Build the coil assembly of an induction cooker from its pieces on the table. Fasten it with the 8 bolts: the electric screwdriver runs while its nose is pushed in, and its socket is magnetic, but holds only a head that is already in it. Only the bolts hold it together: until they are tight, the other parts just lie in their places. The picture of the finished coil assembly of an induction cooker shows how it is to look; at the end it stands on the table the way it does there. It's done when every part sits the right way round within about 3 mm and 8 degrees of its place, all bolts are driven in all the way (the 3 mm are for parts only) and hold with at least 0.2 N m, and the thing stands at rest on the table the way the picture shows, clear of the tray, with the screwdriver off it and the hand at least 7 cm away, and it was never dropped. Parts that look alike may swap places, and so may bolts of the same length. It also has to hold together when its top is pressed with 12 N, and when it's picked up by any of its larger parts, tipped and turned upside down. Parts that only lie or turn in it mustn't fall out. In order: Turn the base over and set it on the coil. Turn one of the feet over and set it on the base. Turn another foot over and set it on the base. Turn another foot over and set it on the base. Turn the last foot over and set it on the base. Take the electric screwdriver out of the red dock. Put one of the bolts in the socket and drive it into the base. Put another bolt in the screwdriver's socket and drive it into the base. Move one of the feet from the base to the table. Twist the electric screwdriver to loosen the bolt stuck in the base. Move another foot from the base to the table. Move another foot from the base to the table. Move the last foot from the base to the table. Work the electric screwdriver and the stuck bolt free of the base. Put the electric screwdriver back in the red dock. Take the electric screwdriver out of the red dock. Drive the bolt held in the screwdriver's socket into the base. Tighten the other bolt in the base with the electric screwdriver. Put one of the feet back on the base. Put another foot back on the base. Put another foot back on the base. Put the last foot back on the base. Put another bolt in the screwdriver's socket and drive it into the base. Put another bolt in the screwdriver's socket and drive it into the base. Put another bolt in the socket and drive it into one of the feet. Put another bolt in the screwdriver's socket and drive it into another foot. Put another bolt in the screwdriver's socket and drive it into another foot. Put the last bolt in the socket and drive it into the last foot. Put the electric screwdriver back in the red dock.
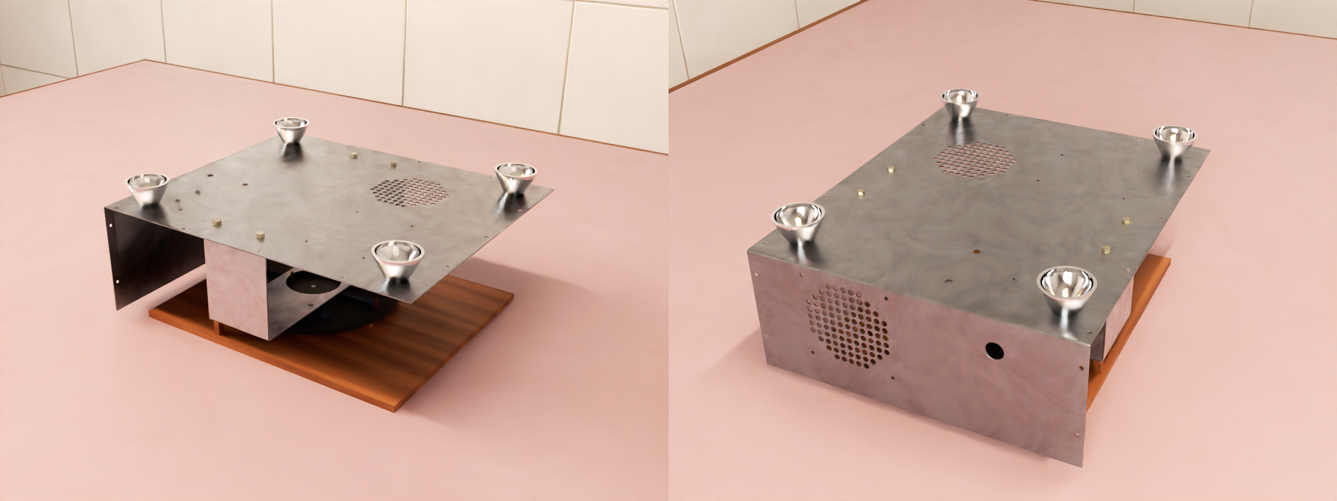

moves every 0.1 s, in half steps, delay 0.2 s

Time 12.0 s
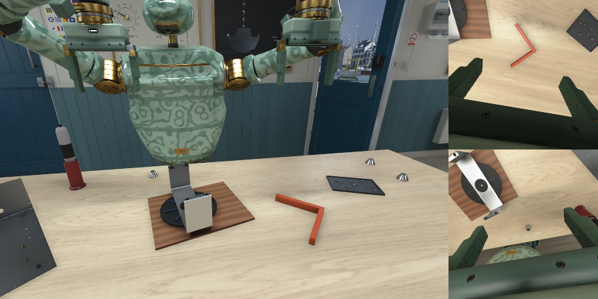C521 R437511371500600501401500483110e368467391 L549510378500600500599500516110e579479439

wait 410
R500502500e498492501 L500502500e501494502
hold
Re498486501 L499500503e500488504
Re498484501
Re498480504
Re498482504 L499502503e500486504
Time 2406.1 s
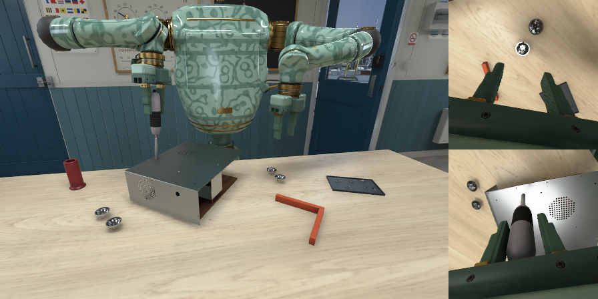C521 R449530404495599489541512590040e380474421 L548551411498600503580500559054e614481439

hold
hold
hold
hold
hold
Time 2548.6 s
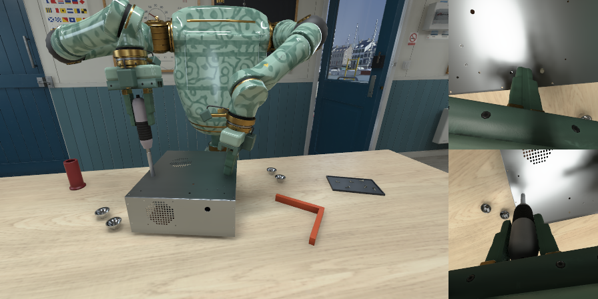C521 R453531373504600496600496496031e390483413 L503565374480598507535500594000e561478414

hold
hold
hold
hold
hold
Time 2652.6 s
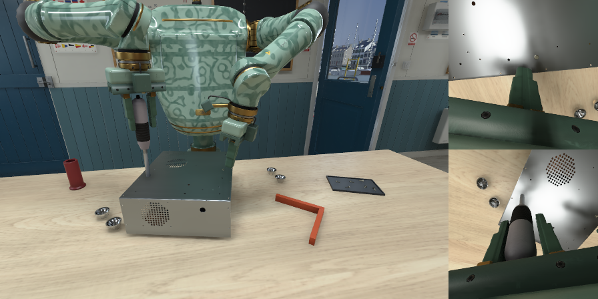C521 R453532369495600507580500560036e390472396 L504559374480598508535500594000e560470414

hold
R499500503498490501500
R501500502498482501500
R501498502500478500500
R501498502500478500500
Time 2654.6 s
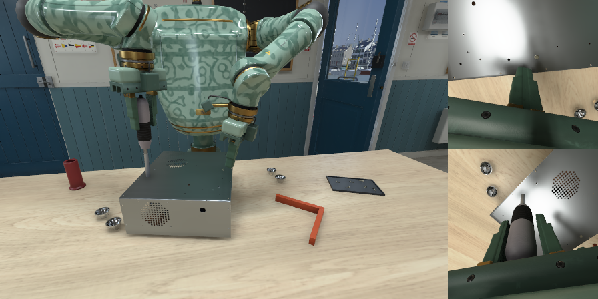C521 R454532370493600504555500584036e391469396 L504559374480598508535500594000e560470414

R499500503500492500500
R500500504500482500500
R500500504500478500500
R502498503500478500500
R501498502500478500500
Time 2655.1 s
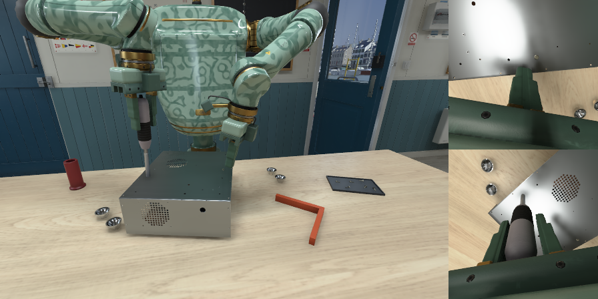C521 R454532371492600504545500589036e391469396 L504559374480598508535500594000e560470414

R501500502500478500500
R500500504500478500500
R500498504500478500500
R502498503500484500500
hold
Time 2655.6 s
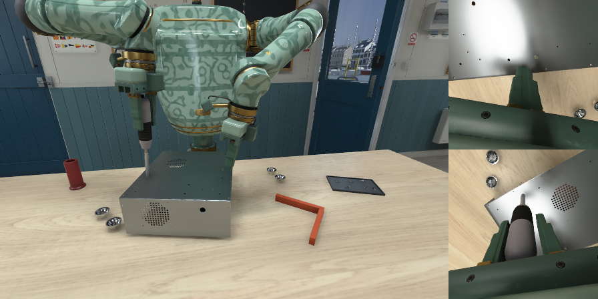C521 R454532371492600502525500597036e392467396 L504559374480598508535500594000e560470414

hold
hold
hold
hold
hold
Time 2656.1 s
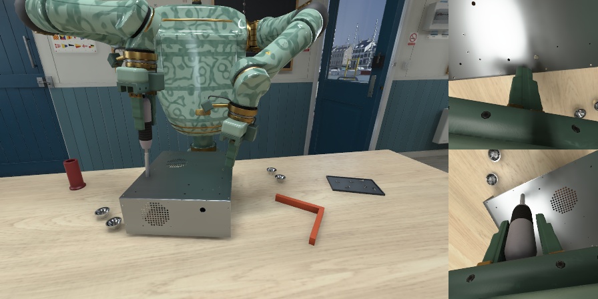C521 R454532371492600502523500597036e392467396 L504559374480598508535500594000e560470414

hold
hold
hold
hold
R498498501500498500500
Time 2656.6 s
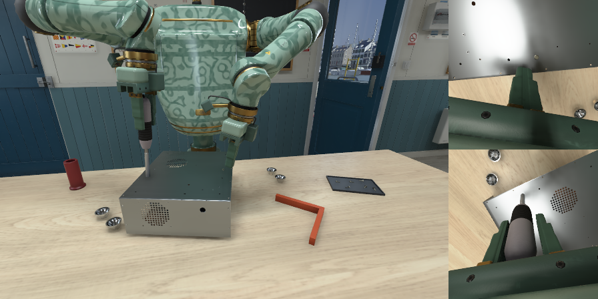C521 R454532371492600502523500597036e392467396 L504559374480598508535500594000e560470414

R499498503500490500500
R500500504500480500500
R502500503500476500500
R501498502500478500500
R501498502500478500500
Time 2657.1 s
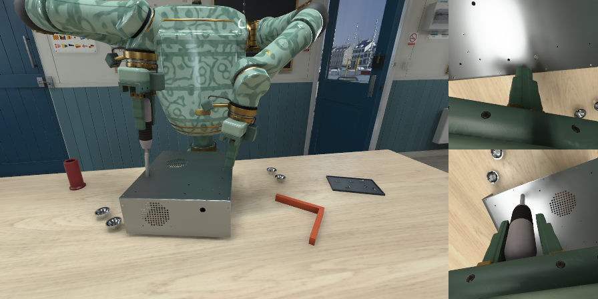C521 R454532372492600500508500600036e392466396 L504559374480598508535500594000e560470414

R499498503500478500500
R499500503500478500500
R499500503500480500500
R499498503500488500500
hold
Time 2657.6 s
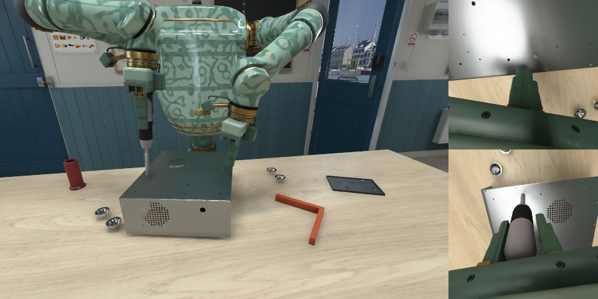C521 R454532372492600499488500599036e391465396 L504559374480598508535500594000e560470414

hold
hold
R501500502
hold
hold
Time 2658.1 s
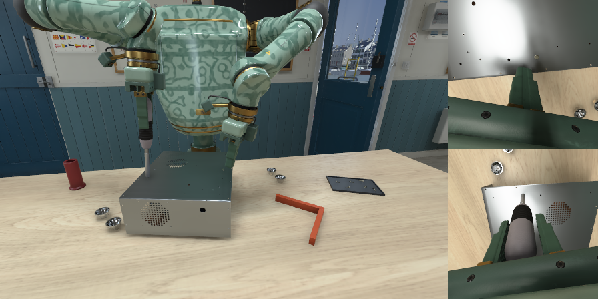C521 R454532372492600499488500599036e391465396 L504559374480598508535500594000e560470414

hold
hold
hold
hold
R499498503500492500500
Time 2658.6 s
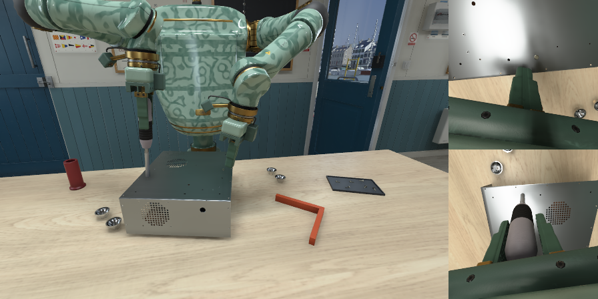C521 R454532372492600499488500599036e391465396 L504559374480598508535500594000e560470414

R499498503500484500500
R499498503500478500500
R499498503500476500500
R499500503500478500500
R499500503500478500500
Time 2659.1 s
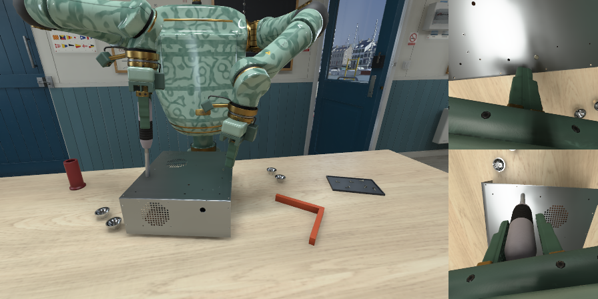C521 R454532373492600497471500596036e391464396 L504559374480598508535500594000e560470414

R498498504500478500500
R499498503500478500500
R499498503500484500500
hold
hold
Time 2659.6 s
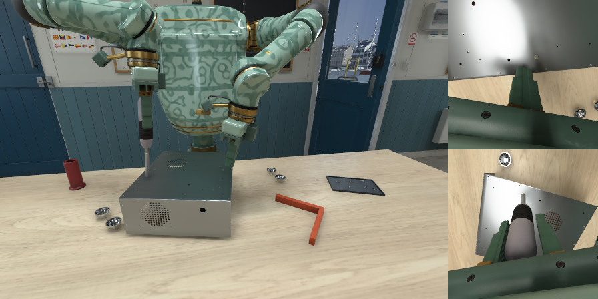C521 R454532373493600496454500589036e390463396 L504559374480598508535500594000e560470414

R500500500
hold
hold
hold
hold
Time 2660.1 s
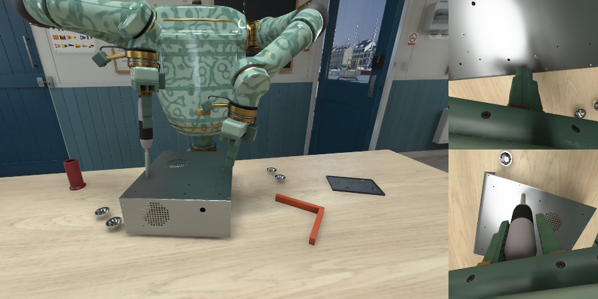C521 R454532373493600496454500589036e390463396 L504559374480598508535500594000e560470414

hold
hold
hold
R499500503500498500500
R499500503500490500500
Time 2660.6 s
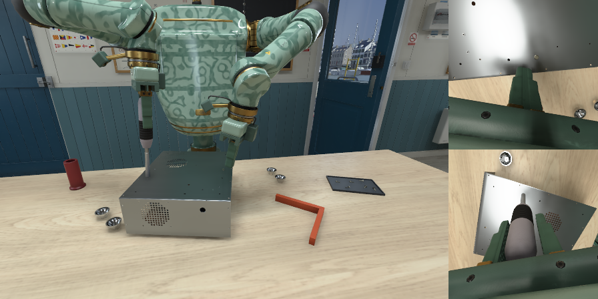C521 R454532373493600496454500589036e390463396 L504559374480598508535500594000e560470414

R499500503500480500500
R499498503500478500500
R499498503500478500500
R498500504500478500500
R498500504500478500500
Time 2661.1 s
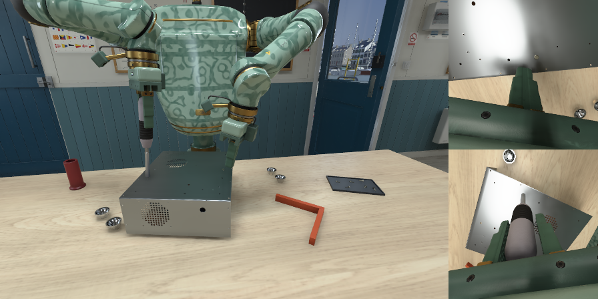C521 R454532374493600495440500580036e390462397 L504559374480598508535500594000e560470414

R499500503500478500500
R499500503500480500500
R498500501498488501500
hold
R501498502500500500500
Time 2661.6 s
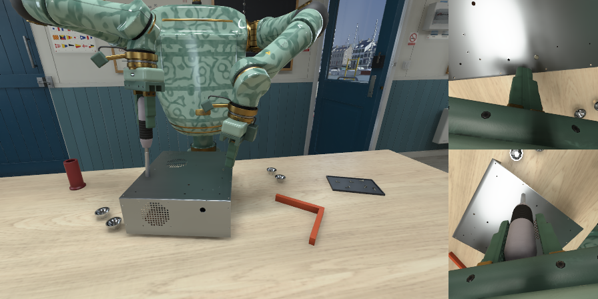C521 R453532374494600494427500568036e389461397 L504559374480598508535500594000e560470414

hold
hold
hold
hold
hold
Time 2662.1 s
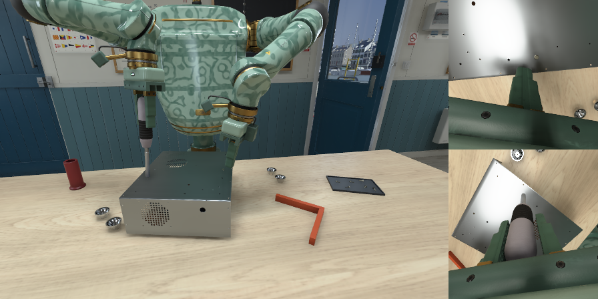C521 R453532374494600494427500568036e389461397 L504559374480598508535500594000e560470414

hold
hold
hold
R498500501500492500500
R498500504500482500500
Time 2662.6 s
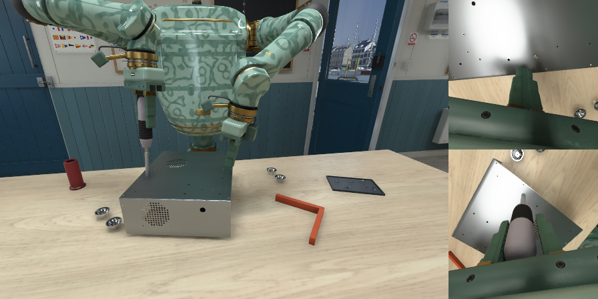C521 R453532374494600494427500568036e389461397 L504559374480598508535500594000e560470414

R498498504500478500500
R498498501500478500500
R498498501500478500500
R498496504500478500500
R498496504500478500500
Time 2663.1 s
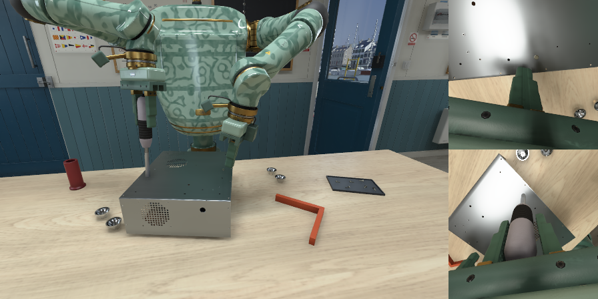C521 R453532374496600493414500551036e388460397 L504559374480598508535500594000e560470414

R499498503500478500500
R501500502500486500500
hold
R498498501
R498498501
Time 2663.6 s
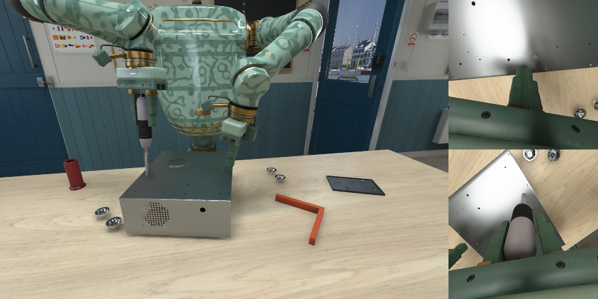C521 R453532375497600492408500539036e387459398 L504559374480598508535500594000e560470414

hold
hold
hold
hold
hold
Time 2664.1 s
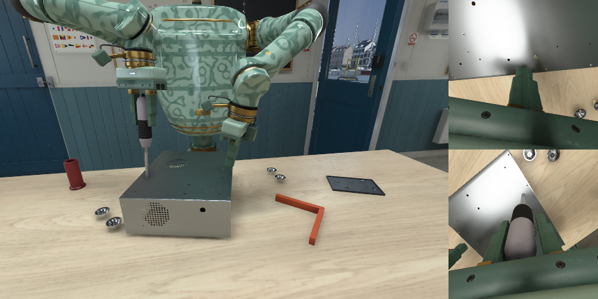C521 R453532375497600492408500540036e387459398 L504559374480598508535500594000e560470414

hold
hold
hold
hold
R500498500500494500500
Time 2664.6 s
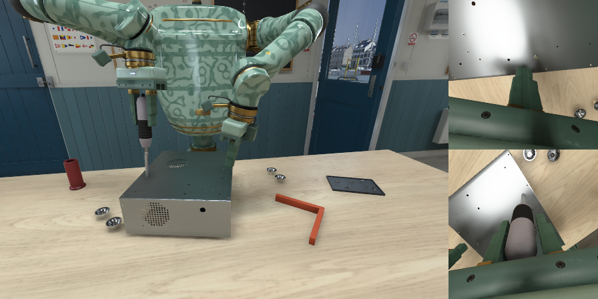C521 R453532375497600492408500540036e387459398 L504559374480598508535500594000e560470414

R498498501500484500500
R497500502500478500500
R497500502500476500500
R498500501500478500500
R498500501500478500500
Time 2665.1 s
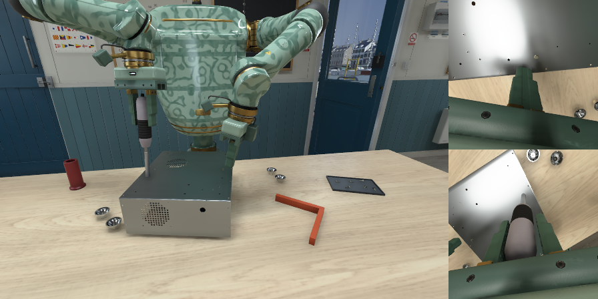C521 R452532375498600492403500526036e386459398 L504559374480598508535500594000e560470414

R497498502500478500500
R497498502500478500500
R497498502500482500500
hold
hold
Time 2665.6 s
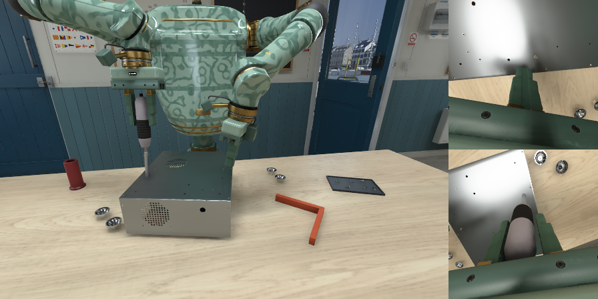C521 R451532375500600491400500505036e384458399 L504559374480598508535500594000e560470414

hold
hold
hold
hold
hold
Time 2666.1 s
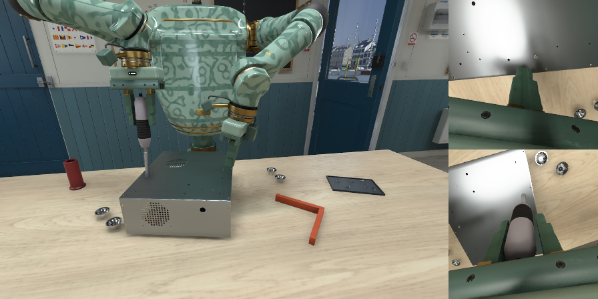C521 R451532375500600492400500505036e384458399 L504559374480598508535500594000e560470414

hold
hold
hold
R500500500500498500500
R500500500500490500500
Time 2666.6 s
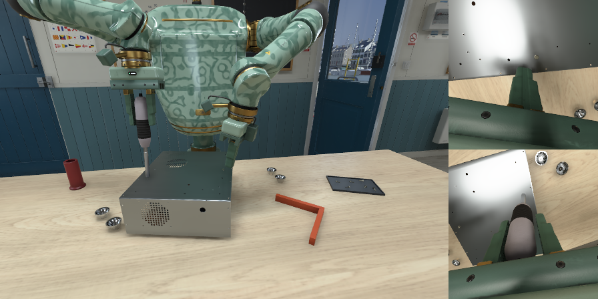C521 R451532375500600492400500505036e384458399 L504559374480598508535500594000e560470414

R498500501500482500500
R497500502500478500500
R498500501500478500500
R498500501500478500500
R498500501500478500500
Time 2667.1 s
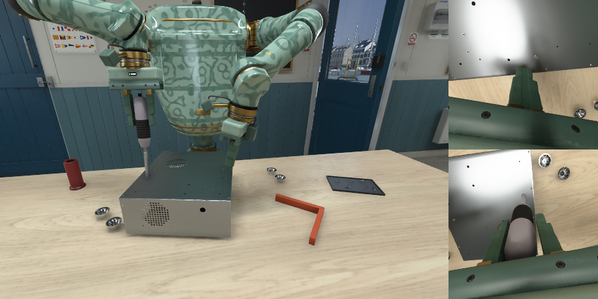C521 R451532375501600492401500487036e384458400 L504559374480598508535500594000e560470414

R498500501500478500500
R498500501500478500500
hold
R498498501
R498498501500500500500
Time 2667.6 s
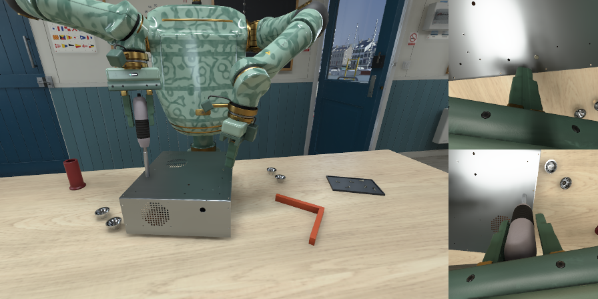C521 R451532375503600492404500471036e383457400 L504559374480598508535500594000e560470414

hold
hold
hold
hold
hold
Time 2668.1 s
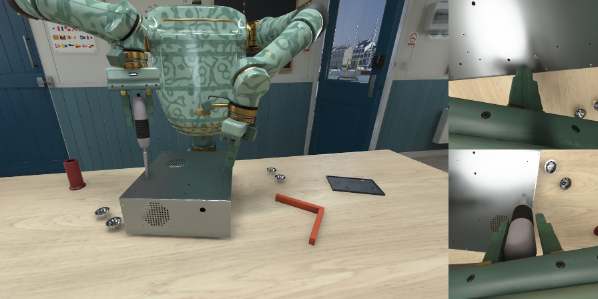C521 R450532375503600492404500471036e383457400 L504559374480598508535500594000e560470414

hold
hold
hold
hold
hold
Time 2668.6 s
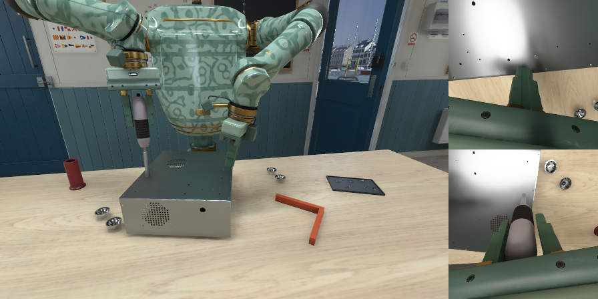C521 R450532375503600492404500471036e383457400 L504559374480598508535500594000e560470414

hold
hold
hold
hold
hold
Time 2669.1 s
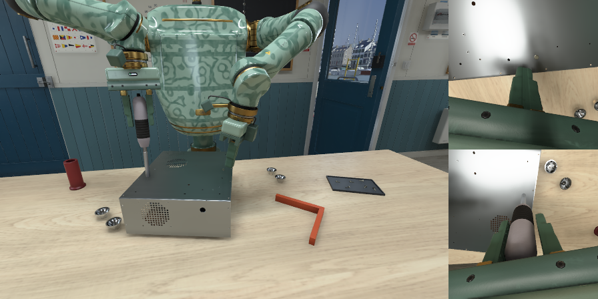C521 R450532375503600492404500471036e383457400 L504559374480598508535500594000e560470414

hold
hold
hold
hold
hold
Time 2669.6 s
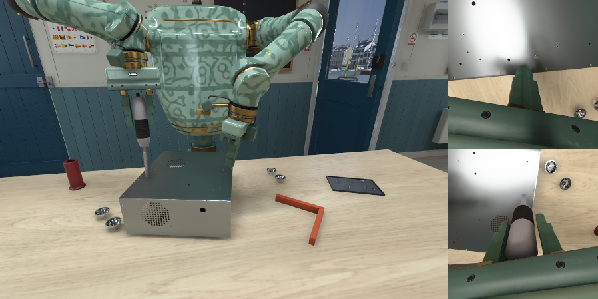C521 R450532375503600492404500471036e383457400 L504559374480598508535500594000e560470414

hold
hold
hold
hold
hold
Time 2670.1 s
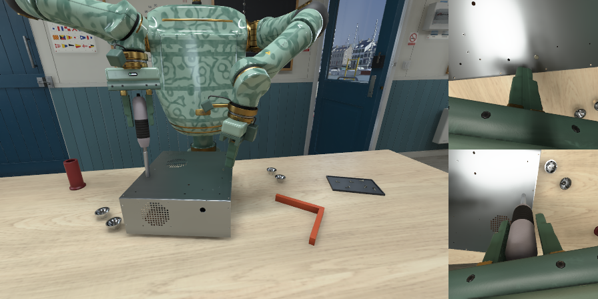C521 R450532375503600492404500471036e383457400 L504559374480598508535500594000e560470414

hold
hold
hold
hold
hold
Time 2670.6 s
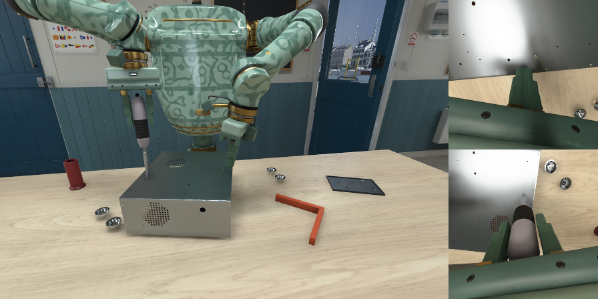C521 R450532375503600492404500471036e383457400 L504559374480598508535500594000e560470414

hold
hold
hold
hold
hold
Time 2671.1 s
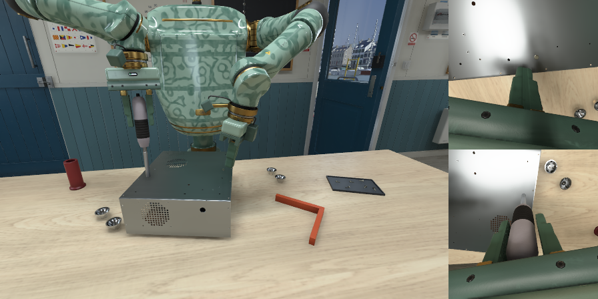C521 R450532375503600492404500471036e383457400 L504559374480598508535500594000e560470414

hold
hold
R500500500500500500518
R500498500500510500500
R500498500500526500500
